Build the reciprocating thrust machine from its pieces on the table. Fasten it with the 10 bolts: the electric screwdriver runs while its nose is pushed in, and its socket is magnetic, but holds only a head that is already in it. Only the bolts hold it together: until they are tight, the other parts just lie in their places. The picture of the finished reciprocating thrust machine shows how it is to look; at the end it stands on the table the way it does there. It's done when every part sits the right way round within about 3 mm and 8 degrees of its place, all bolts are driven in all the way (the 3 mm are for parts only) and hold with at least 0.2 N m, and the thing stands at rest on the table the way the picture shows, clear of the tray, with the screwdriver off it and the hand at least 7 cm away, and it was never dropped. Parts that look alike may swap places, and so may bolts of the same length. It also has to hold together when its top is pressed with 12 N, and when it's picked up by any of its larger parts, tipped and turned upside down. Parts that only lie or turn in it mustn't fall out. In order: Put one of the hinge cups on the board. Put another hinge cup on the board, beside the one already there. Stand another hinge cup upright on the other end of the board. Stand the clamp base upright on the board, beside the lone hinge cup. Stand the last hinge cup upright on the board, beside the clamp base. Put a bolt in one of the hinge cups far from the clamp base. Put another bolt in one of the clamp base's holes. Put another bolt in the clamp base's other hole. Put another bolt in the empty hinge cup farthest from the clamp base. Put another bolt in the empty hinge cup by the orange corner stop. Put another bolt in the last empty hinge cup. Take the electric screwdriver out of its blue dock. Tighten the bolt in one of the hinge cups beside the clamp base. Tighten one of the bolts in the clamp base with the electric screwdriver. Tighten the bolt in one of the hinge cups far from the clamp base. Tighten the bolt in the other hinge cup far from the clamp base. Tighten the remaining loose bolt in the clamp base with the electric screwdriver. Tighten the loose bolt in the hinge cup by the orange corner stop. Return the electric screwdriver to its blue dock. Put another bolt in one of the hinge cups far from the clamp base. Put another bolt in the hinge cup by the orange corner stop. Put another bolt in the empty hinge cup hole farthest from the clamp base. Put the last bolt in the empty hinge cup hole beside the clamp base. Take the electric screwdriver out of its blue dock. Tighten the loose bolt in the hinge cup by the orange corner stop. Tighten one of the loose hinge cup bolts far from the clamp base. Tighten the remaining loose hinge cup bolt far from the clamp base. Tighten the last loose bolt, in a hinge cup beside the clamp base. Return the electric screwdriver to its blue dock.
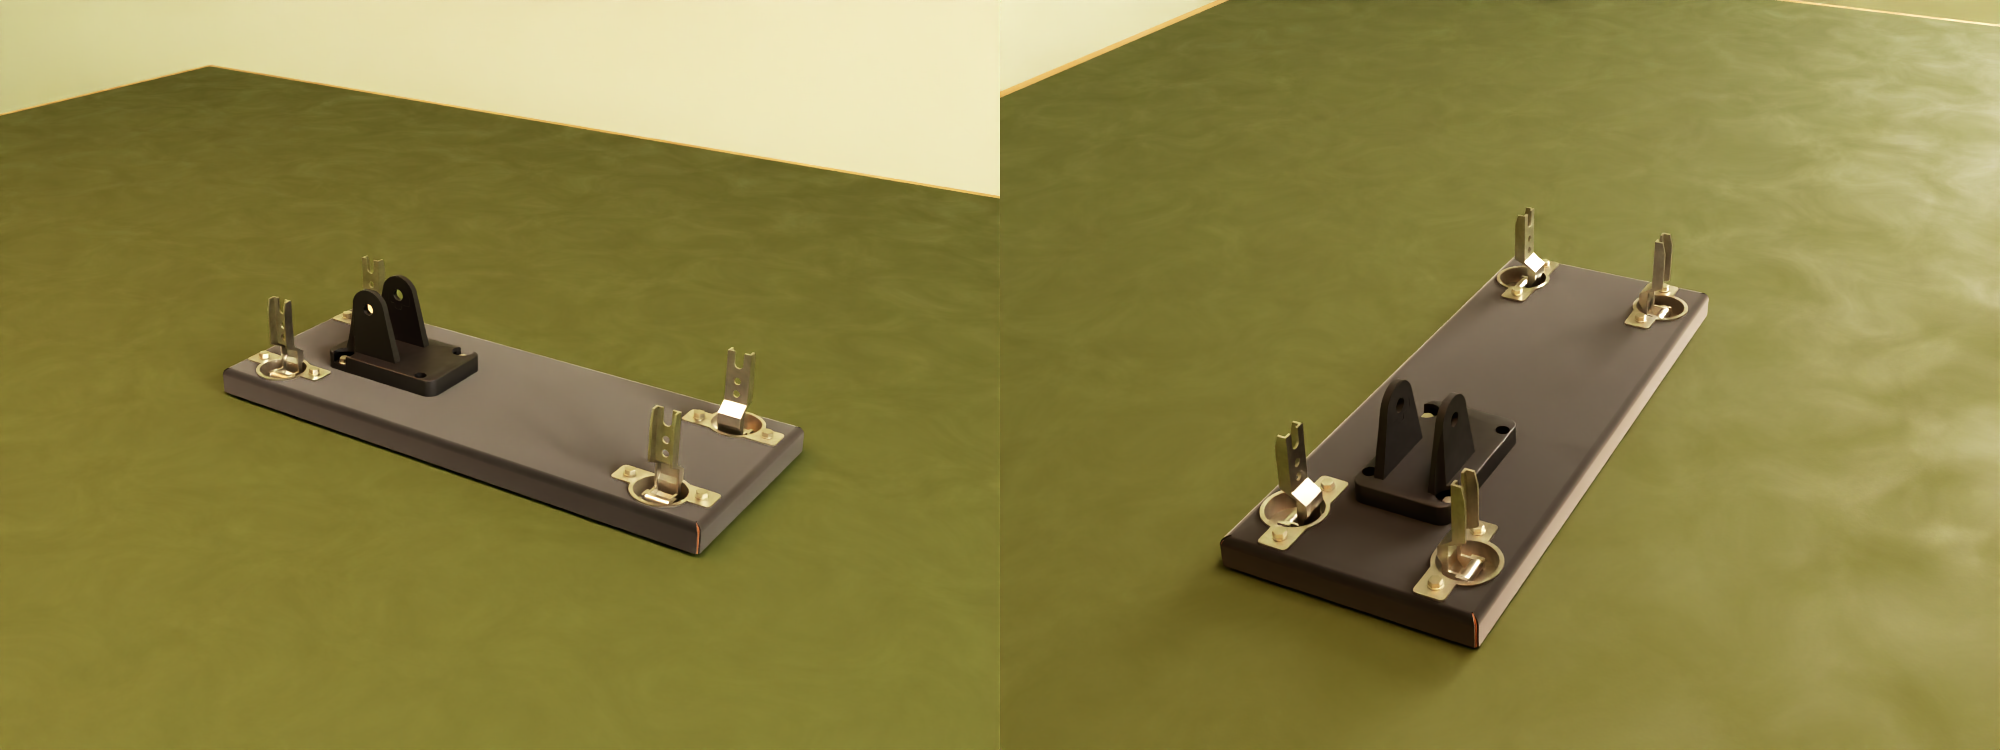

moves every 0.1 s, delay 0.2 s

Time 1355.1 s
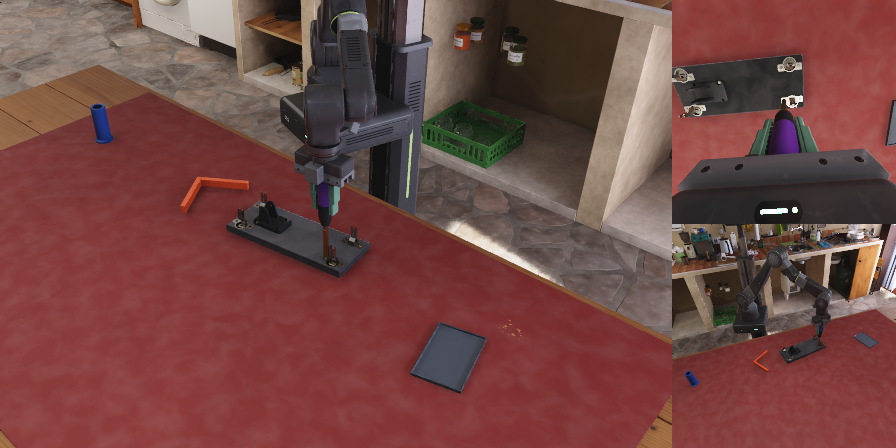C536 R498708549501600501583500444030e507601626

hold
R500503502
hold
R500503501
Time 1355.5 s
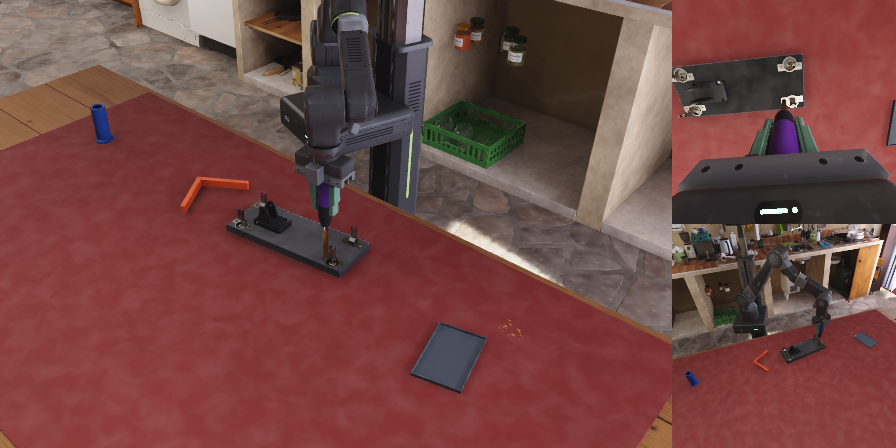C536 R498709548501600501583500444030e507601626

R500504502
R500504502
hold
R500505501
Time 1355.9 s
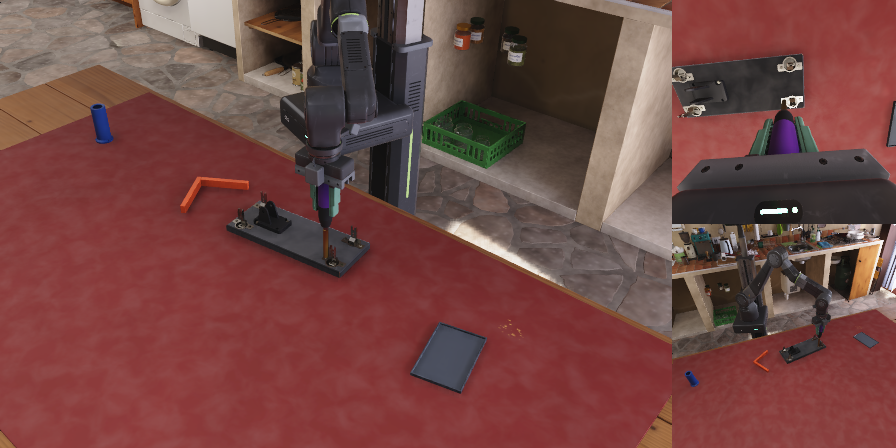C536 R498709549501600501583500444030e507601626

hold
hold
R500505502
hold
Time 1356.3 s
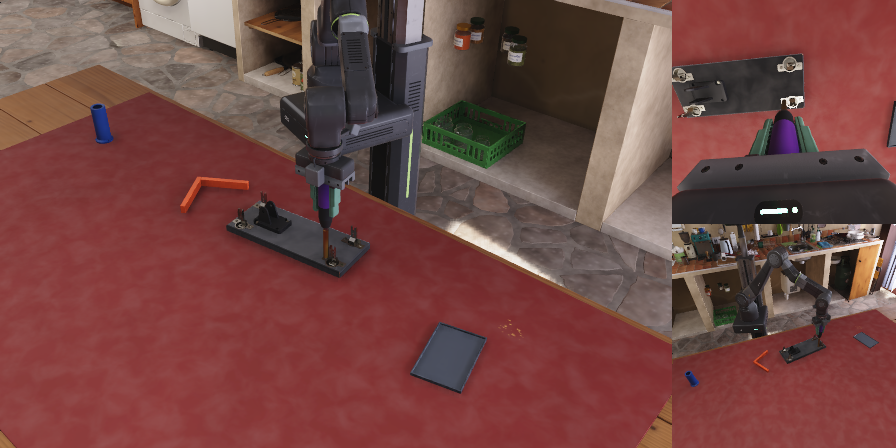C536 R498709548501600501583500445030e507601626

R499505501
hold
hold
R500505502
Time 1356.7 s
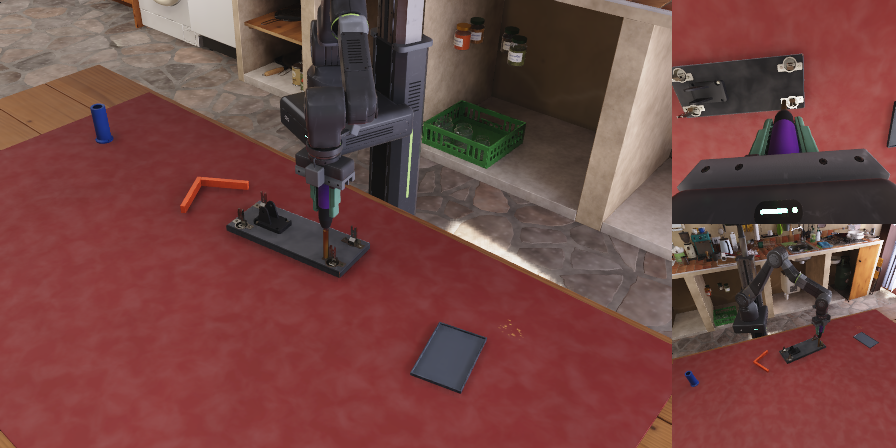C536 R498710548501600501583500445030e507601625

hold
hold
R500506501
hold
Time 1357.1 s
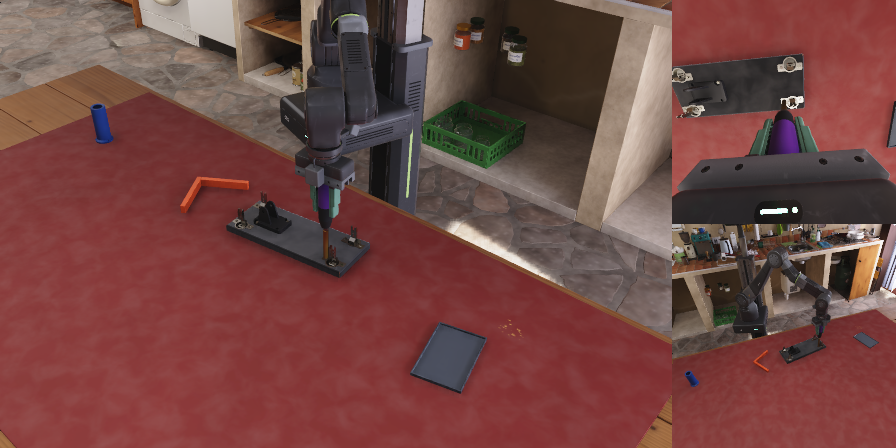C536 R498710549501600501583500445030e507601626

hold
hold
hold
hold
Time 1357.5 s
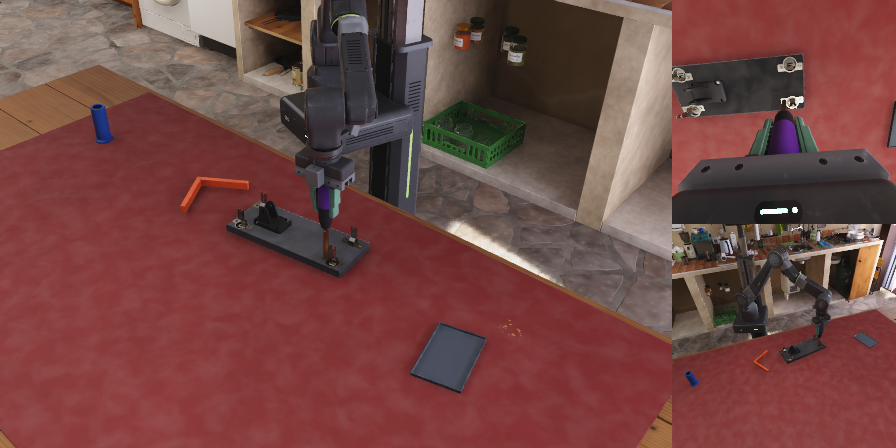C536 R498710548501600501583500445030e507602625

hold
hold
hold
hold
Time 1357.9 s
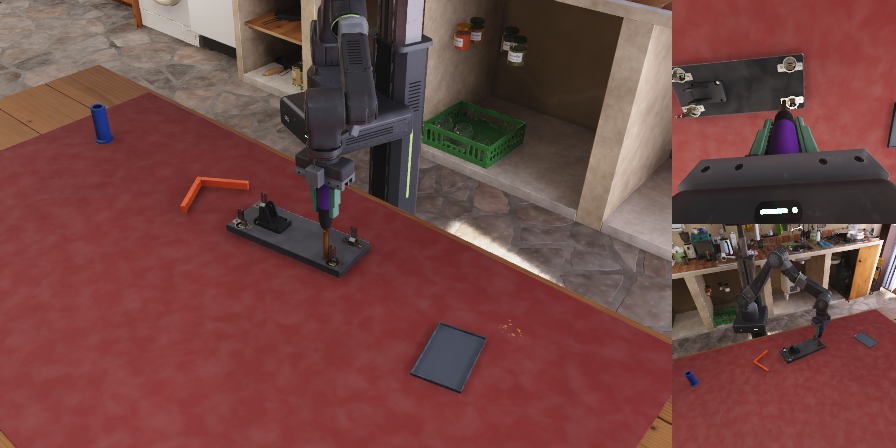C536 R498710548501600501583500445030e507602625

hold
hold
hold
hold
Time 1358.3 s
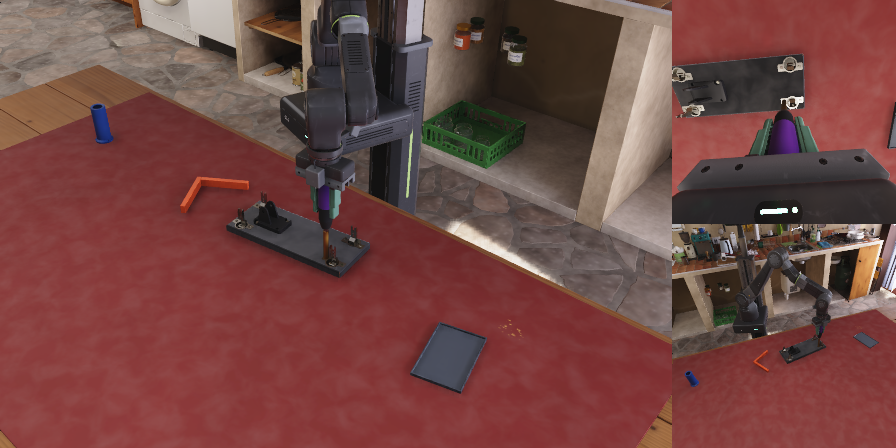C536 R498710548501600501584500445030e508602625

hold
hold
hold
hold
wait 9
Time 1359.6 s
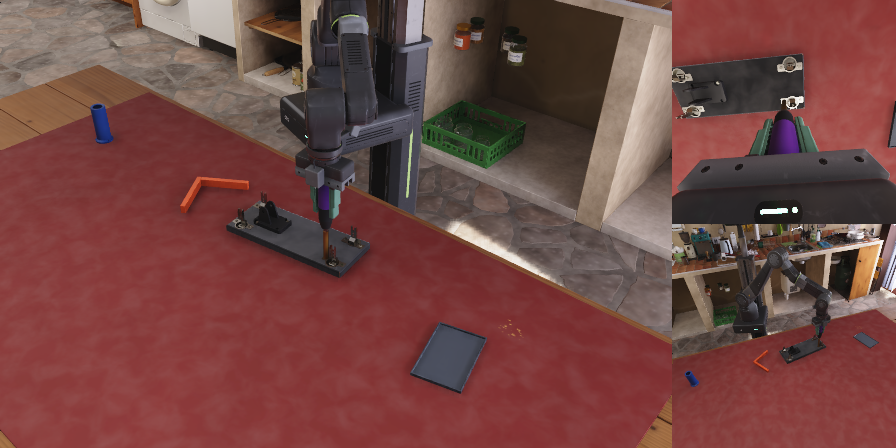C536 R498710548501600501583500444030e507602625

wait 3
R499504501
R498501502499500498500
R495497503497500496500
R492498505495500493500
R490501507493500491500
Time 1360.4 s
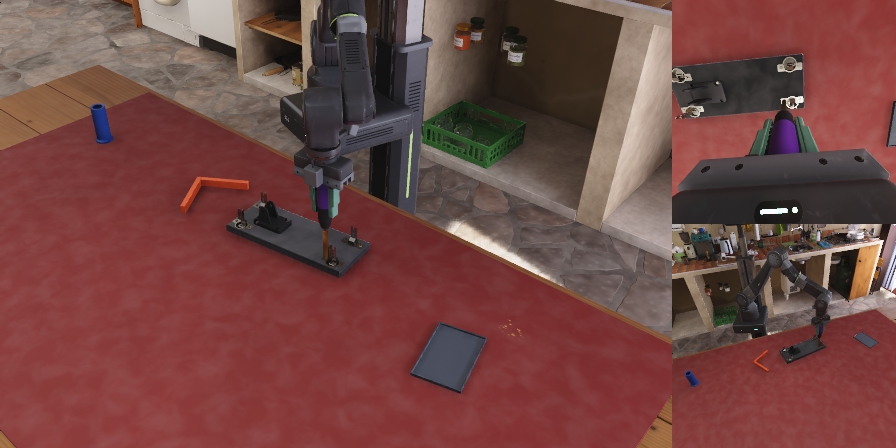C536 R497709549504600499583496444030e506600627

R489501508492501489500
R488502508492501489500
R488503508492500489500
R489503507493500490500
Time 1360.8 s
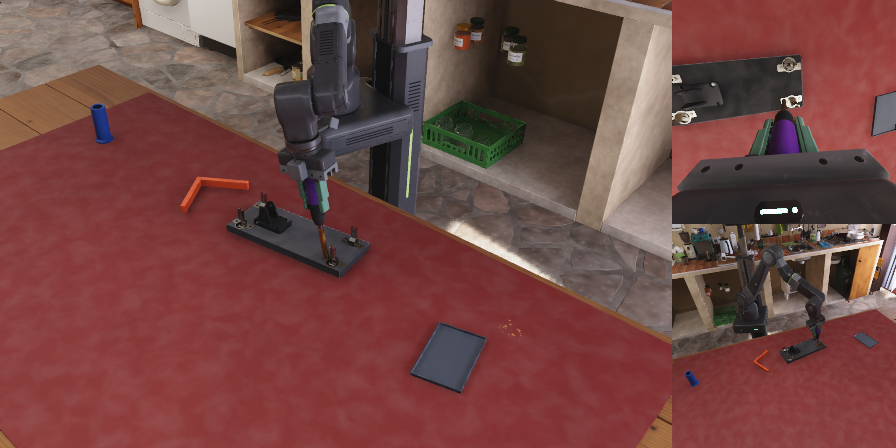C536 R493710552518598490581479445030e501597630

R492503505494500492500
R495502504496500495500
R500500501499500500500
R504498498502500505500
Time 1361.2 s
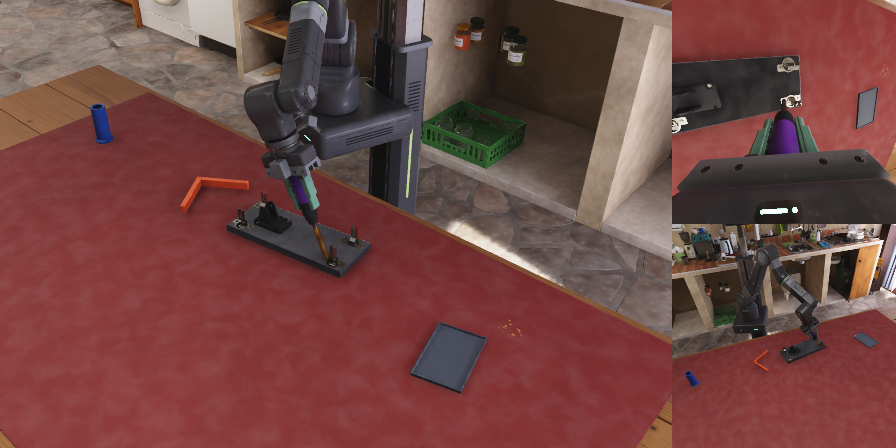C536 R488711555533592480577461448030e492595633

R508497496505501509500
R510497494506501510500
R511498494507500511500
R512498493507500512500
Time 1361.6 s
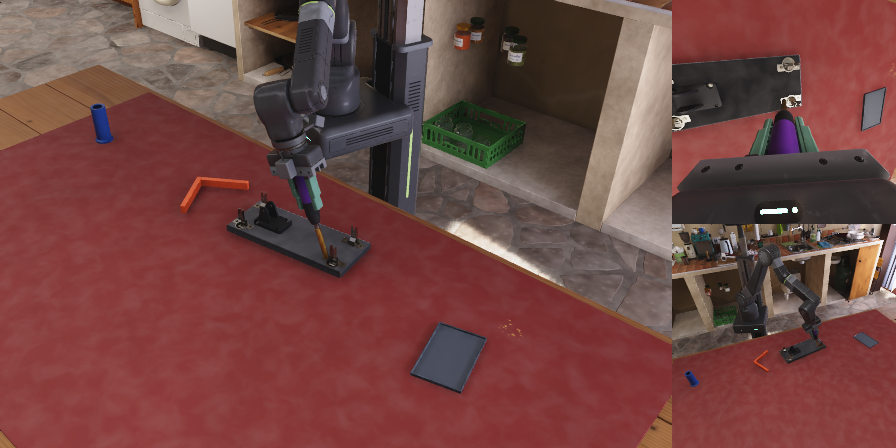C536 R491710553524596486579472446030e496596632

R511499494507500512500
R510500494506500510500
R507499496505500507500
R505499498503500505500
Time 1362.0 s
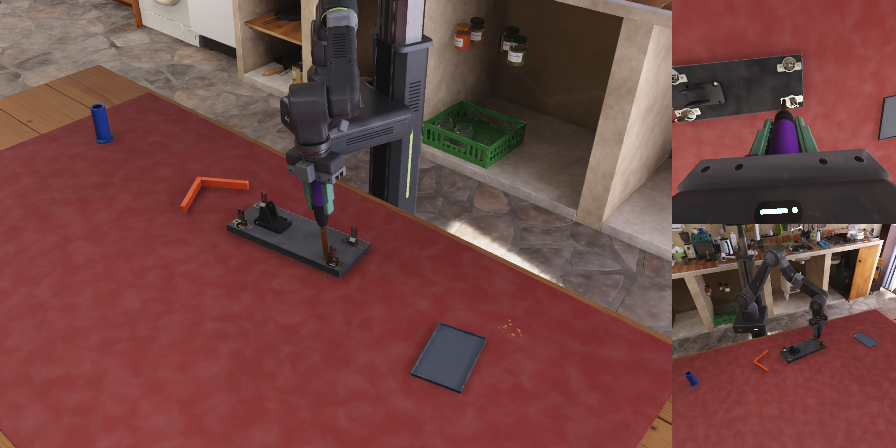C536 R496709550507600497583492444030e504599628

R502499500501500503500
hold
R499500501
R499502501
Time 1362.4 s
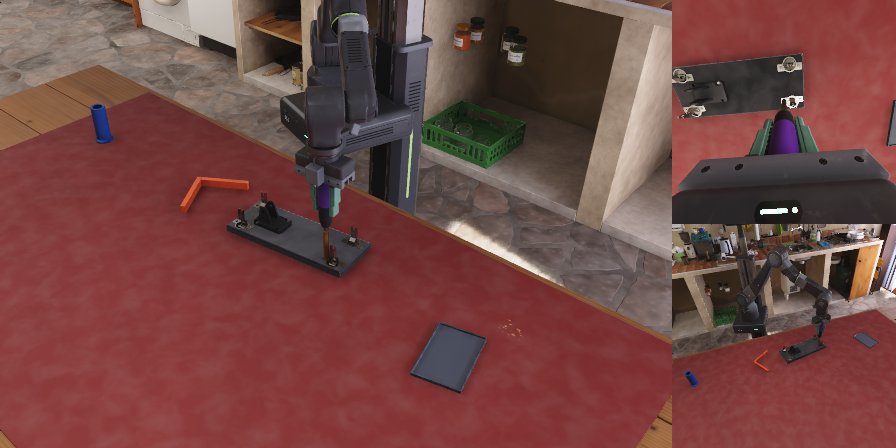C536 R498709548501600501583500444030e507601626

R500503501
R500504501
R500504501
R499505501
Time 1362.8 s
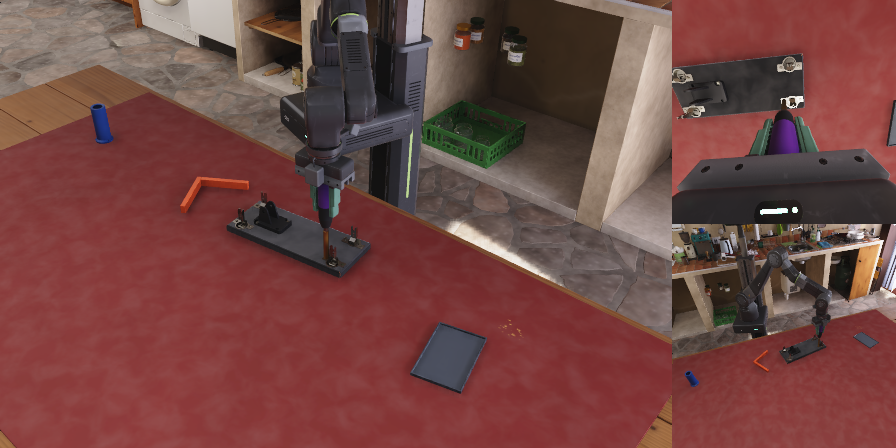C536 R498710548501600501583500444030e507601626

hold
hold
hold
R500504501
